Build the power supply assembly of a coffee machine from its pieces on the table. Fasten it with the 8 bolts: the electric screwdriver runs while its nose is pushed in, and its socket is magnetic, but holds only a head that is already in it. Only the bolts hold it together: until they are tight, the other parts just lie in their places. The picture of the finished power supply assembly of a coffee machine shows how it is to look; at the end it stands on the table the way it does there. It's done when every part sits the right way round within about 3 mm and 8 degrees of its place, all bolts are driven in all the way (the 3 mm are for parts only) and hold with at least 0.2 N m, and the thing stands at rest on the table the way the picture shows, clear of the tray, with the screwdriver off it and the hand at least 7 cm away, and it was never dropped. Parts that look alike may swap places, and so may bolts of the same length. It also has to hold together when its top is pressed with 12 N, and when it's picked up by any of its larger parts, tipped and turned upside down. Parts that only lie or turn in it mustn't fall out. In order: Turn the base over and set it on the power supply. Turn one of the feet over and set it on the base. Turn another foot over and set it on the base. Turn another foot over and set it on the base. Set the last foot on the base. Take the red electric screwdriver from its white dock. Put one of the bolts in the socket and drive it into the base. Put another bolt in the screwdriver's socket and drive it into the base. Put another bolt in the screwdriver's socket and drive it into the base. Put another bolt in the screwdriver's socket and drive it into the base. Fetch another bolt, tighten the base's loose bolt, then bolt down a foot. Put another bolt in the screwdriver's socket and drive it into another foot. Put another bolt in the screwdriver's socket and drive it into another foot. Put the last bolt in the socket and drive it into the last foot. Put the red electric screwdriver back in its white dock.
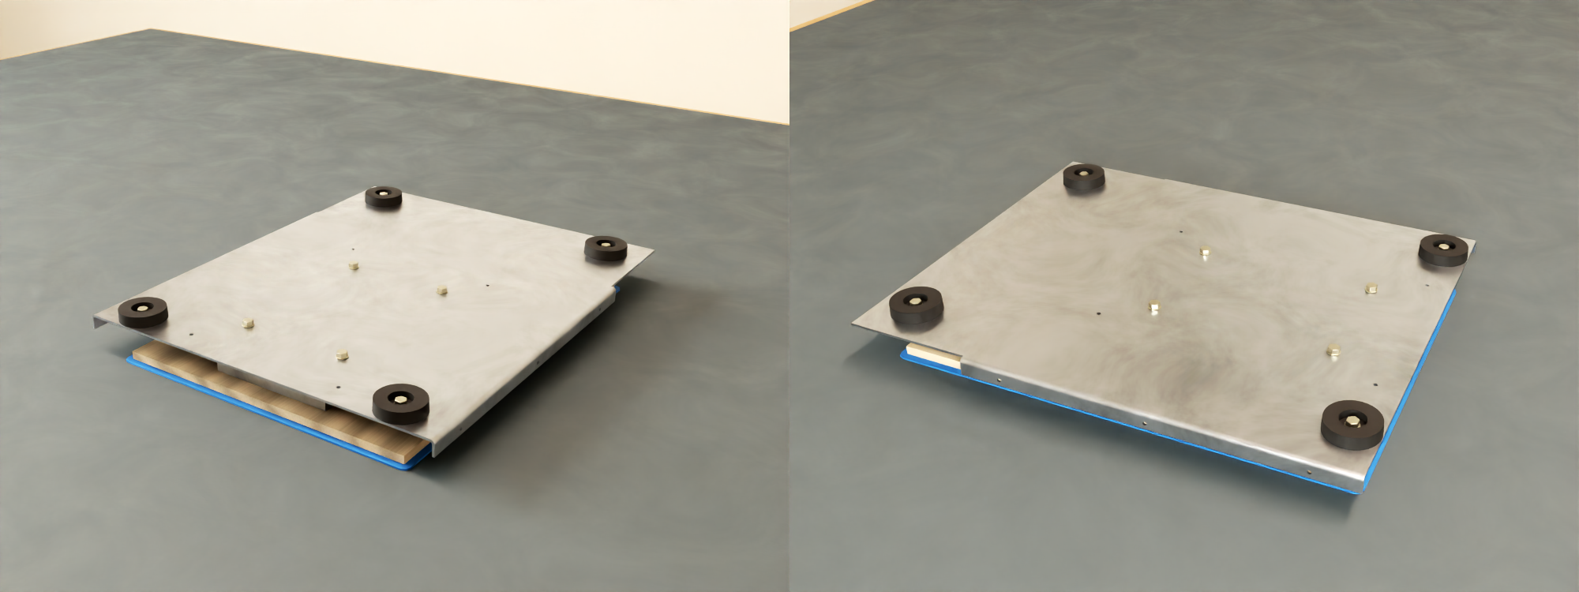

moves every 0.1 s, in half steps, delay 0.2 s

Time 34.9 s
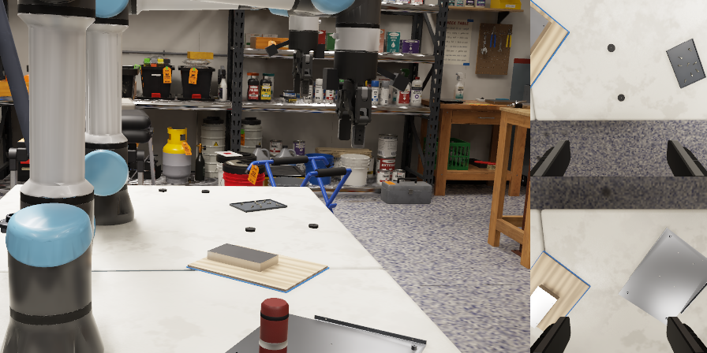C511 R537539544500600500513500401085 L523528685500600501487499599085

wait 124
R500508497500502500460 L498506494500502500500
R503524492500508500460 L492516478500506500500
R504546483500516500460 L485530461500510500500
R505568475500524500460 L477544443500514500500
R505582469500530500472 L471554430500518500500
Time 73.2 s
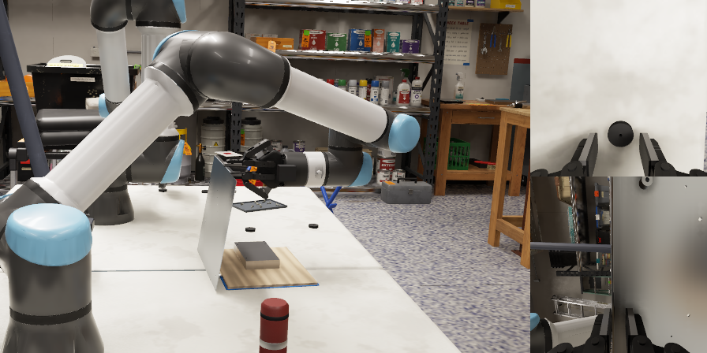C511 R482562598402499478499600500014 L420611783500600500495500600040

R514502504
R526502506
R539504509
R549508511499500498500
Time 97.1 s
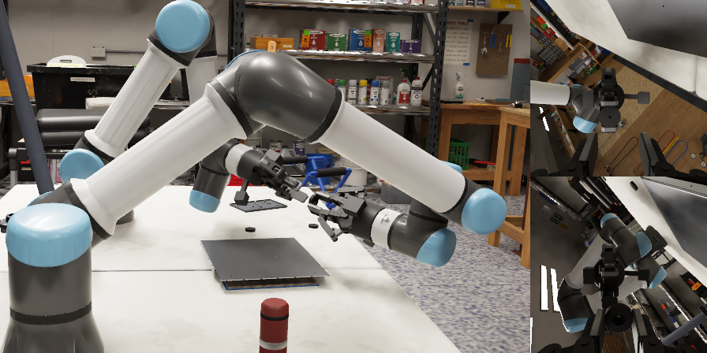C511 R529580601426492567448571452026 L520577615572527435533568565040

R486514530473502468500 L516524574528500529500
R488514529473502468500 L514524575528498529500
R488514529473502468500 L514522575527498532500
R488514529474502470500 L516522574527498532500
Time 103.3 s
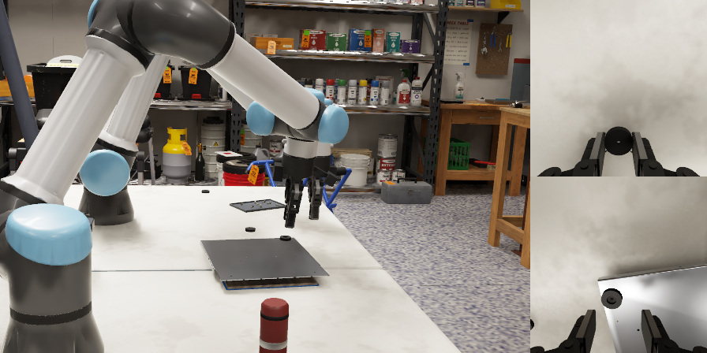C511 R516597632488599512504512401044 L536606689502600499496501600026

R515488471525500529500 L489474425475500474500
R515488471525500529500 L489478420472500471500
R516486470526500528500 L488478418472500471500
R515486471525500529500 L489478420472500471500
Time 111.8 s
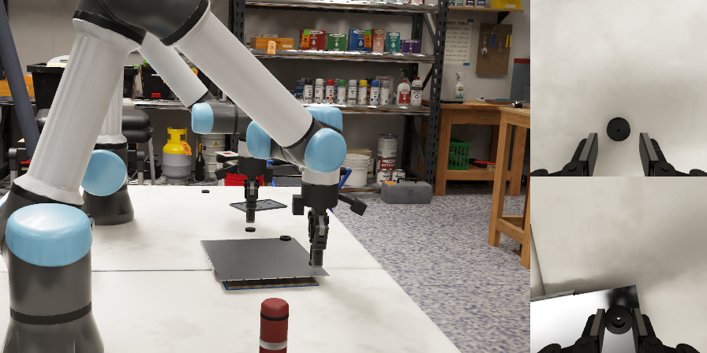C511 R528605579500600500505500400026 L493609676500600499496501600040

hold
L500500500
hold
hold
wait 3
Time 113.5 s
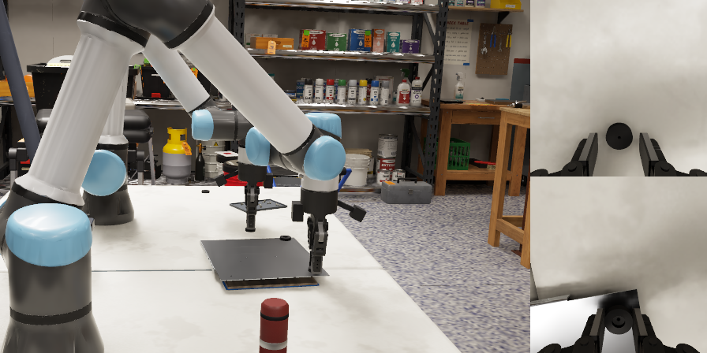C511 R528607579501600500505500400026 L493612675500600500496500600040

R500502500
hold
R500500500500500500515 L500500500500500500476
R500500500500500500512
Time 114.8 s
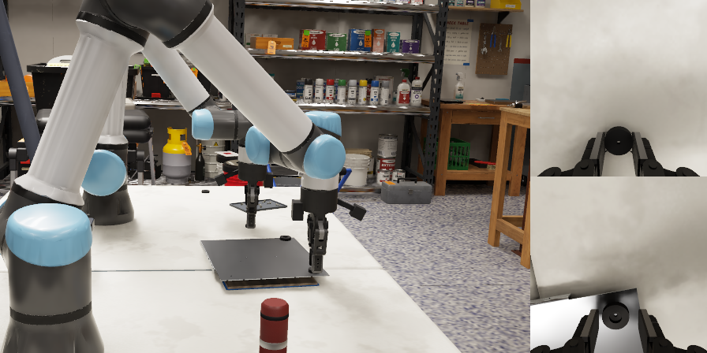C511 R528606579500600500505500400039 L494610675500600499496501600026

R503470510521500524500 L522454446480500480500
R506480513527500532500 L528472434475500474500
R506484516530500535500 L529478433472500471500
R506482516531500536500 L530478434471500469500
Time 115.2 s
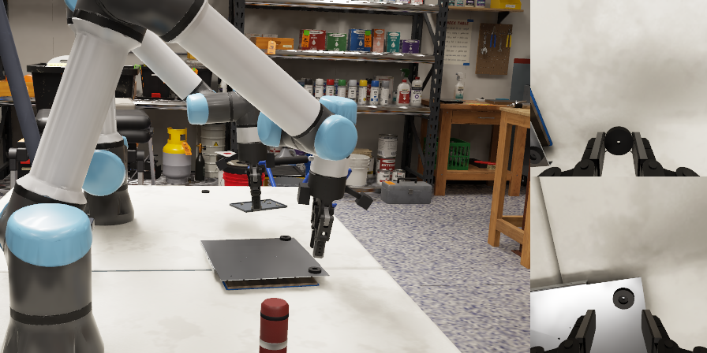C511 R528598581489599511504511401044 L497598667513599489496512599026

R507482515534500537500 L529478433471500469500
R507482515534500537500 L529478433472500471500
R507482515534500537500 L529478433472500471500
R507482515533500538500 L528478434472500471500
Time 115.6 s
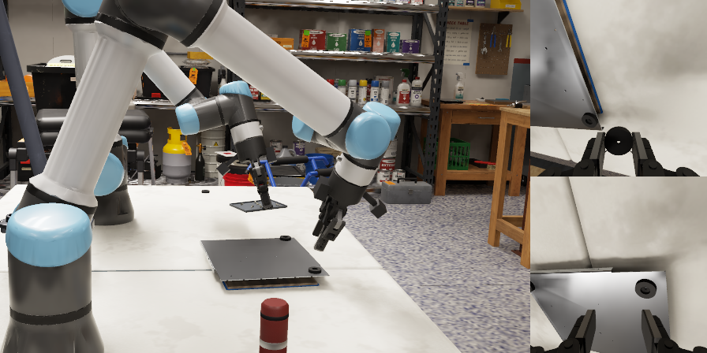C511 R530594584465588532499534406044 L504593652533590471501531595026

R507482515533500538500 L528478434471500469500
R507482515534500537500 L528478434471502469500
R509482513534502537500 L529478433471502469500
R509482513533500538500 L528478434471500469500
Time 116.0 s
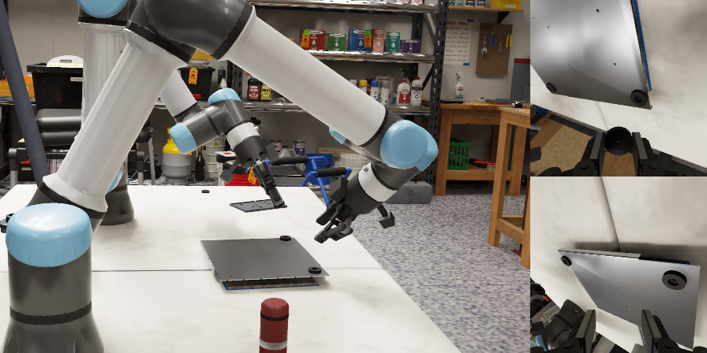C511 R531590587444566551487554417044 L510588638550574455509548587026

R509482513533500538500 L528478434471500469500
R509484513533500538500 L528478434471502469500
R509482513533500538500 L529478436471502469500
R510484512533500538500 L527478437472500471500
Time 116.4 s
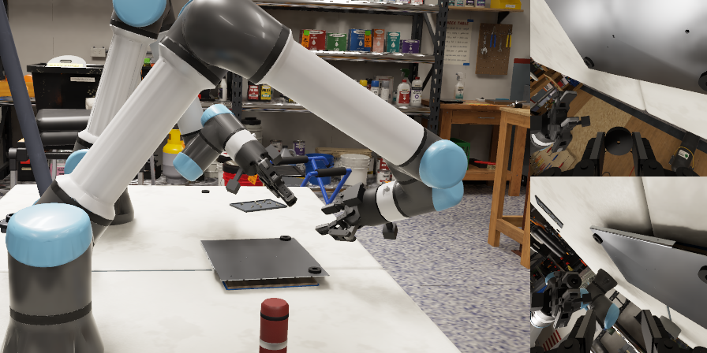C511 R533585590431536563471566431044 L516582623564552443520560577026

R510482512534500537500 L524480439475500471500
R506482513534498537500 L519484449478502474500
R500484518530498535500 L516490463482502482500
R490486522522500526500 L509494477488500489500
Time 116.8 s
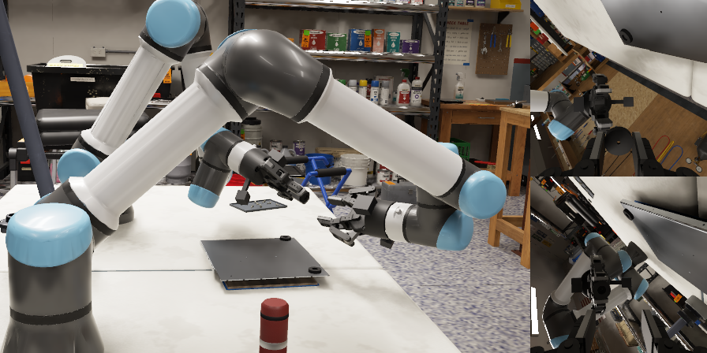C511 R535581593427503568454571447044 L521577610571528436533568566026

R481490524512500514500 L502498490495500494500
R480494520505500506500
L501502502
hold
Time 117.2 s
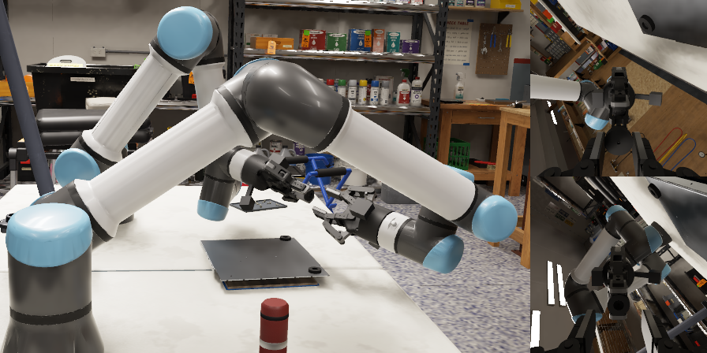C511 R532578598427484567444570456044 L523576606573517434538570560026

hold
hold
hold
hold
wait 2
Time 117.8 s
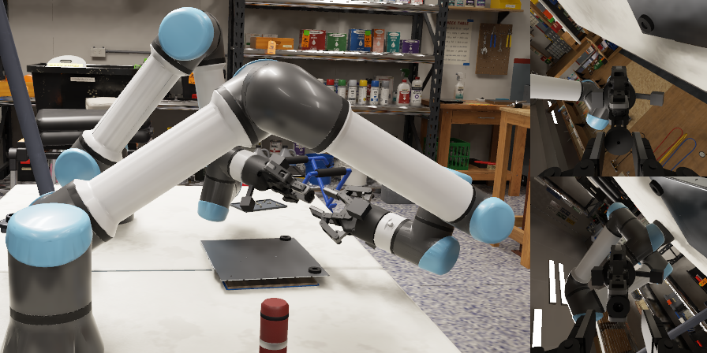C511 R531578598427483567443570456044 L523576606573517434538570560026

hold
R498500501
R492498509
R483494517
R480494520
R482496516
R489498509
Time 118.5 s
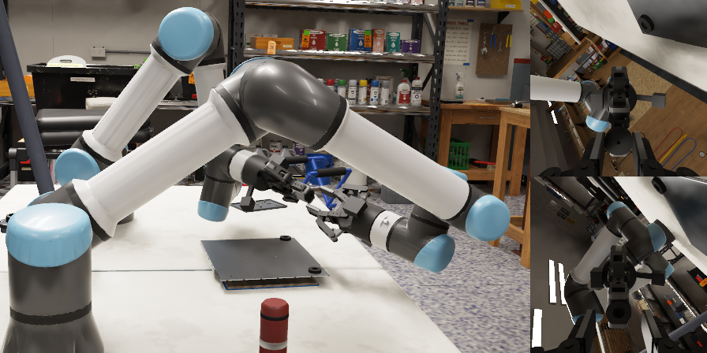C511 R529577601428483567443570456044 L523576606573517434538570560026

hold
hold
R500500500500500500472
hold
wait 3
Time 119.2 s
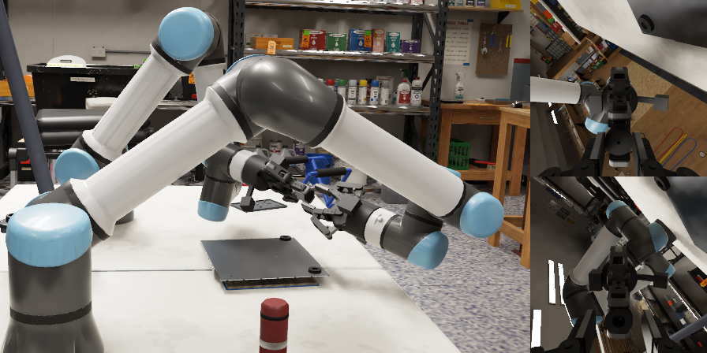C511 R527577602427483567443570456044 L523576606573517434538570560026

hold
hold
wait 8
L500500500500500500515
L500500500500500500514
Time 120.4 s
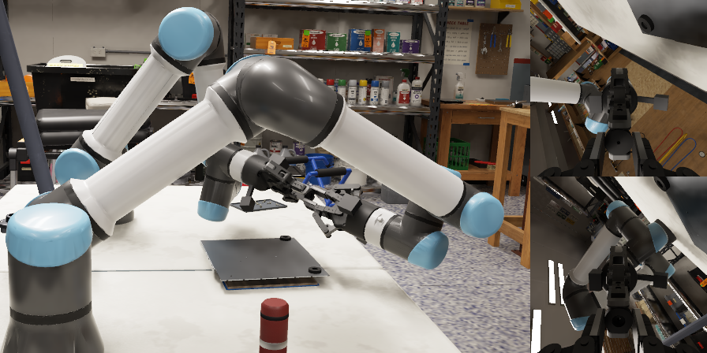C511 R527577602427483567443570456026 L523576606573517434538570560026

hold
hold
hold
hold
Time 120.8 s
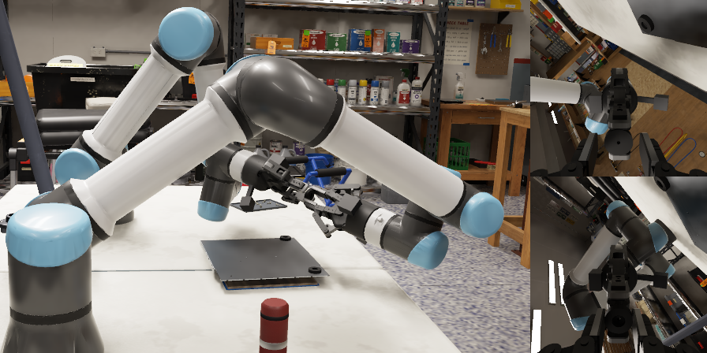C511 R527577602427483567443570456026 L523576606573517434538570560040

R506502495 L494500505
R518504482499500498500 L482496518
R515508471493500492500 L476496542503500503500
R491514471484500482500 L481502569508500509500
R469518476474500472500 L491510587510500512500
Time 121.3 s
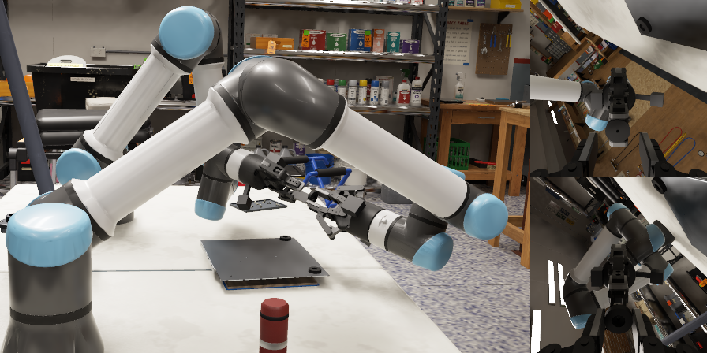C511 R530578600427484567444570456026 L520575609573518434538570561040

R462520477468500466500 L494514597513502515500
R461520476466500463500 L494514600514502517500
R458518476466500463500 L494514603516500518500
R459518474467500462500 L492514602516500518500
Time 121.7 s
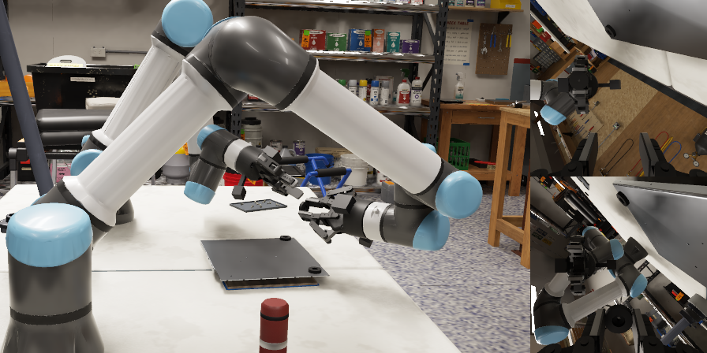C511 R523582594427509567457570443026 L518578628571530436532568566040

R459518474467500462500 L489512604517500517500
R459518474466500463500 L488512603517498517500
R458518473466500463500 L487514601517498520500
R458520473467500462500 L484514604517500520500
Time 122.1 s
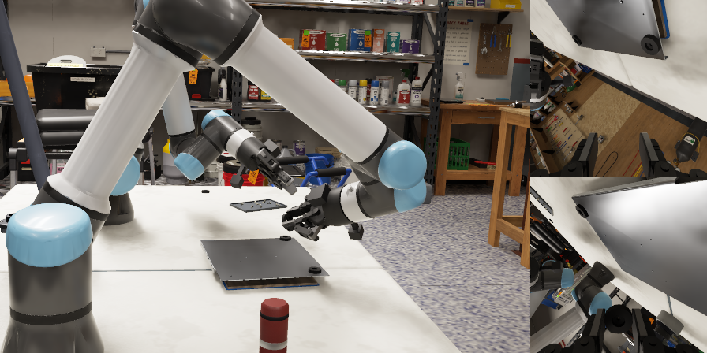C511 R514586589433542561474564428026 L516581651566544439525563573040

R458520473467500462500 L479514605518500518500
R459518474467500465500 L475514603520498520500
R461518473467500465500 L472512603518498521500
R460518471467498465500 L471512601518498521500
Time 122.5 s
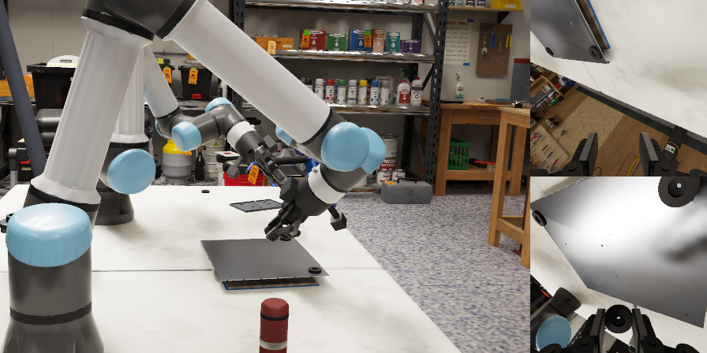C511 R505591583448571548489550414026 L512584673560558445518558580040

R460518471469498464500 L470514600520500520500
R458518473467498465500 L467514602520500520500
R458520473467498465500 L467514602520500520500
R461518473468498466500 L464516599520500520500
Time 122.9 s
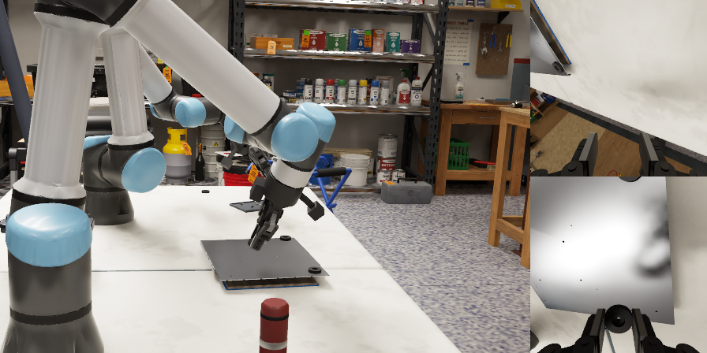C511 R496595577469591529499530405026 L506587695552571452511550586040

R462516474470500468500 L459516599517500520500
R468518478474500472500 L456514599517498520500
R478526484480498480500 L457514597518500518500
R487532490487498488500 L454514597518500518500
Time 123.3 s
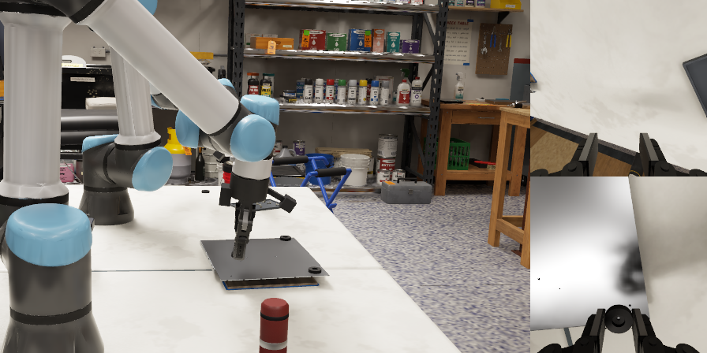C511 R488599571492599508503508400026 L497590716542582461505541591040

R493534495 L453514596517500520500
R497526500 L452514594517500520500
R500514500 L449512594517500520500
L446512594518500518500
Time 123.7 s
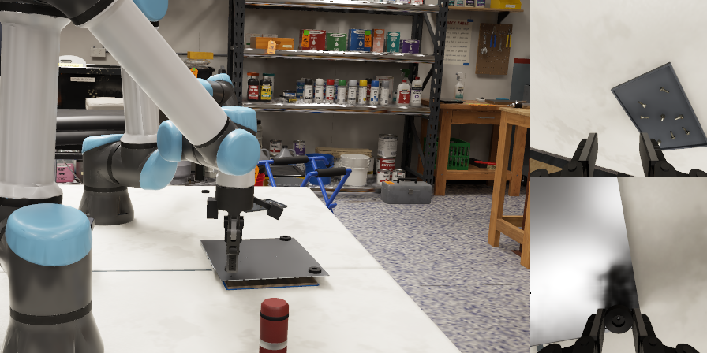C511 R486606569499600500504500400026 L487593737531591471500530595040

L443512594518500518500
L444512591518500518500
L442514589517500520500
L441516588517500520500
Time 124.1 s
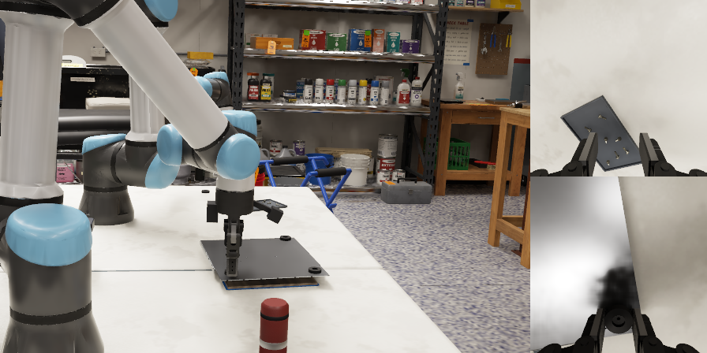C511 R486607569499600500505500400026 L476595756519597482498519598040

L440514586517500517500
L440514581516500515500
L446518573516500515500
L459528554513500512500
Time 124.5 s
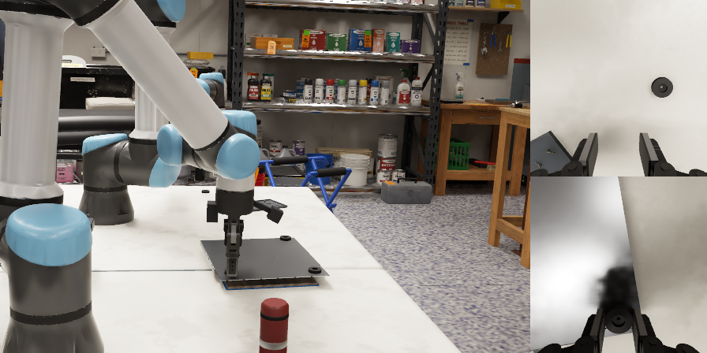C511 R486607569499600500505500400026 L463598774507599493496508600040

L476540534508498509500
L490546516
L500544506
L501532502
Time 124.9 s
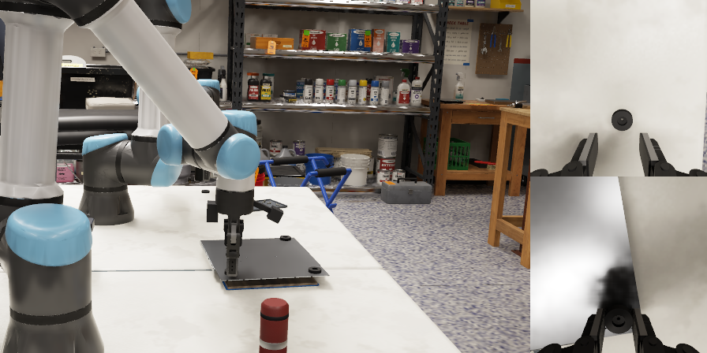C511 R486607569499600500505500400026 L455605784500600499495501600040

L500516500
hold
hold
hold
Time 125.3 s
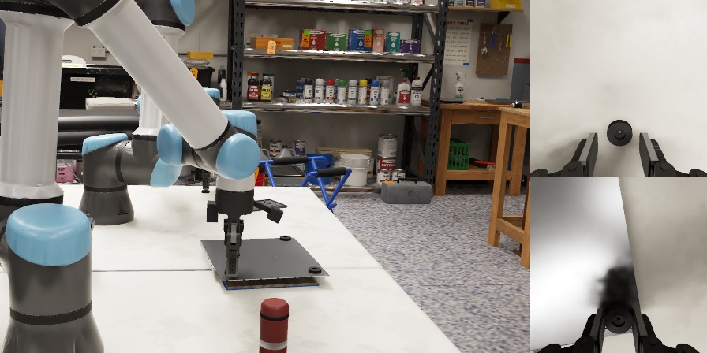C511 R486607569499600500505500400026 L455611784500600499495501600040

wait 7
L500502500
R500502500 L500508500
R500504500 L501512502
R500504500 L500514503
R500504500 L498512501
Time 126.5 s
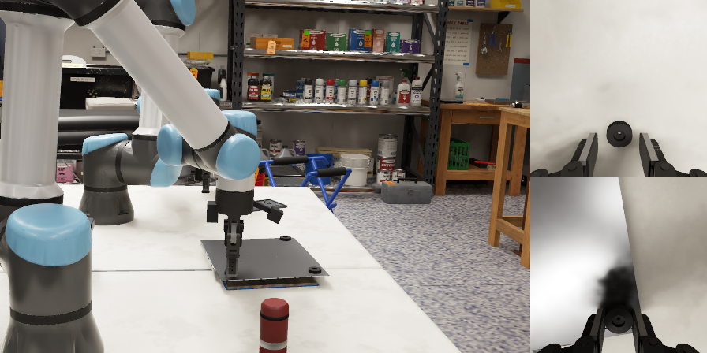C511 R486607569499600500505500400026 L455612784500600500495500600040

L499508498
R500502500 L500506500
hold
hold
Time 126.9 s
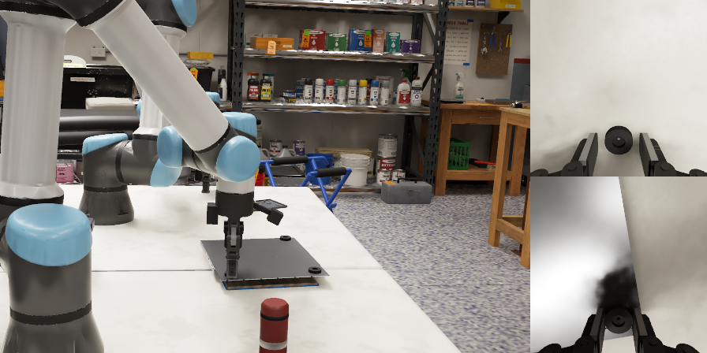C511 R486608569499600500505500400026 L455614785500600500495500600040

R500500500500500500515 L500500500500500500476
R500500500500500500512
hold
L500502500
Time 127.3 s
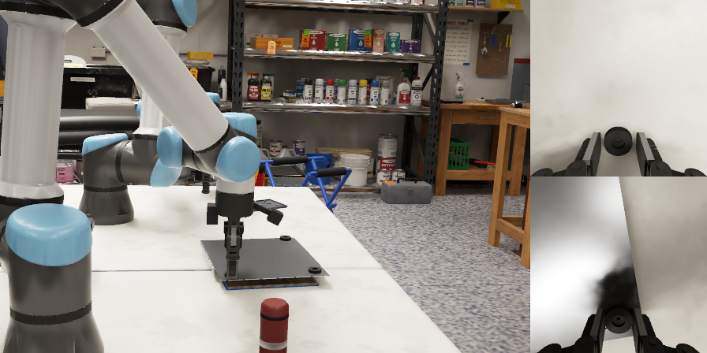C511 R486608569499600500505500400034 L455614785500600499495501600026

hold
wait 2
R500492500 L500486500
R500482500500500500517 L500466500
R500468497 L502444487
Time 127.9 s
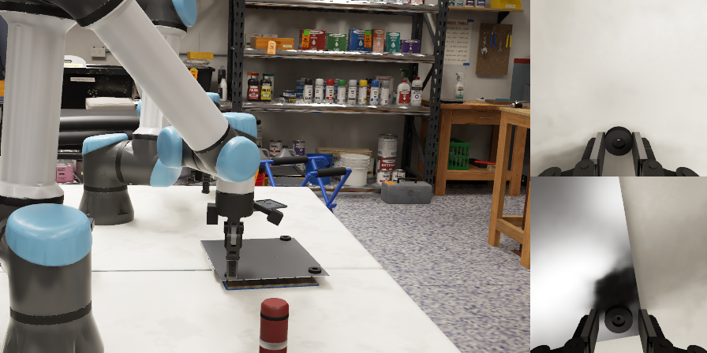C511 R486608569499600500505500400038 L455614785500600499495501600026

R501458492 L502432469
R504454468500496500500 L506446439
R508460435500492500500 L510474410
R509466413500492500500 L512494395
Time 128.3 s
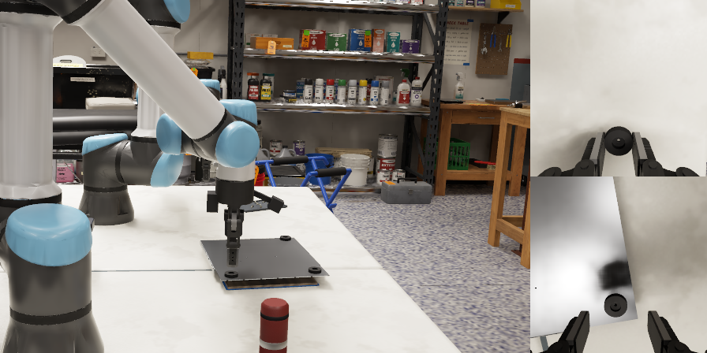C511 R486600568500600500505500400055 L456602780500600500495500600026

R511470406498490501500 L512500395
R511470406498490501500 L512500395
R512468403498490501500 L512500392
R512468403497490500500 L512500395
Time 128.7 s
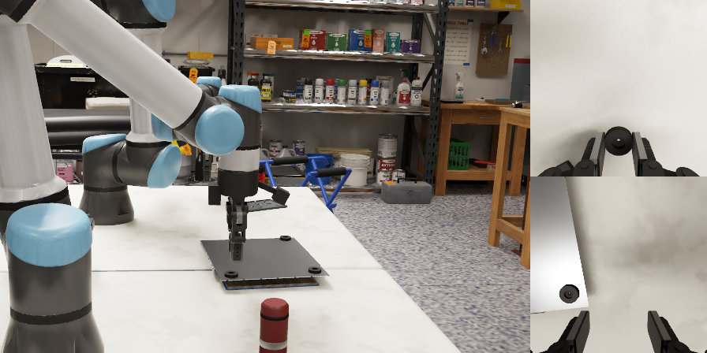C511 R488593549499600501512501401055 L458601758500600500495500600026

R512470403497488500500 L512500397
R510470401497488500500 L511500393
R510468401497490500500 L511500393
R510468401498490501500 L511498393
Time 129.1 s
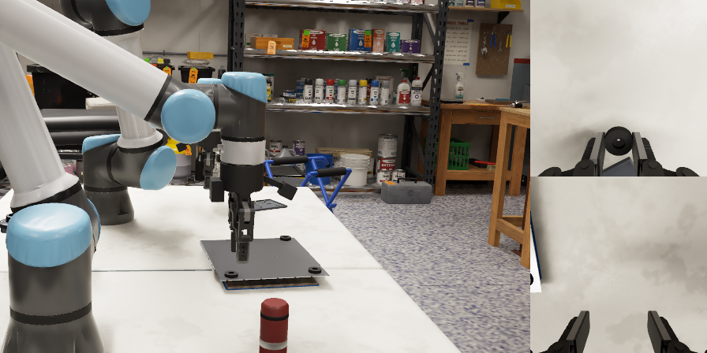C511 R490586528500600501520501402055 L461601735500600500495500600026

R512468403498490501500 L512498395
R512468403497490500500 L511500393
R510468401496490501500 L509500394
R510468401497490503500 L512500395
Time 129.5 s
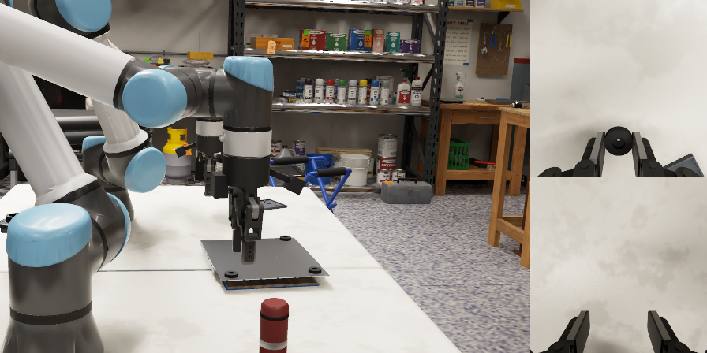C511 R492579507500600501528501404055 L463600711500600501495499600026

R512468403498490501500 L514500396
R513468402497488500500 L512500395
R512468400497488500500 L511500393
R512468400498490501500 L512498392
